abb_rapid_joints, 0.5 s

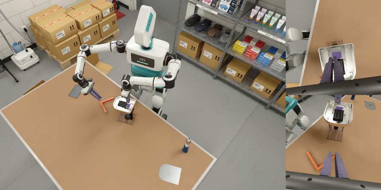R joints 80 65 -85 89 -60 77 103, 463 -261 194, -7 57 -82, 99 11 0, 12. L joints 106 11 -100 93 -75 83 -6, 421 -8 238, 0 0 -100, 100 8 0, 5. Torso joints 384. Base. Camera 1301 498 1615, -56 -24 -79, -39 92 0
T_ROB_R: MoveAbsJ [80.5,64.6,-84.7,89.1,-60.0,77.0,103.0], vmax, fine, tool0;
T_ROB_R: g_MoveTo 11.6;
T_ROB_L: MoveAbsJ [105.9,11.2,-99.7,93.0,-74.8,82.8,-6.0], vmax, fine, tool0;
T_ROB_L: g_MoveTo 4.9;
Set_torso [383.5];
Set_base [0.0,0.0,0.0];

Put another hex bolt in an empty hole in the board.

T_ROB_L: MoveAbsJ [105.4,11.2,-100.0,93.1,-75.2,82.4,-5.9], vmax, fine, tool0;
T_ROB_L: g_MoveTo 0.0;
Set_base [0.0,0.1,0.0];
